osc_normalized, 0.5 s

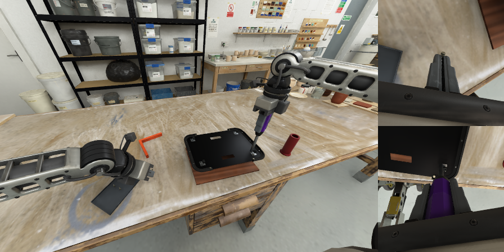R 393 -408 213, 0 1 -100, 26 -97 -1, 29. L 435 5 82, 28 -42 -86, -65 -75 16, 2. Base. Head -20 35. Camera 122 -30 487, 77 -28 -57, -34 -94 0

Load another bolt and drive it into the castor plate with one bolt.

[-0.004, 0.004, -0.002, 0.000, 0.000, 0.000, 1.00, -0.076, -0.164, 0.064, -0.064, -0.216, -0.535, 1.00, 0.000, 0.000, 0.000, 0.000, 0.000]
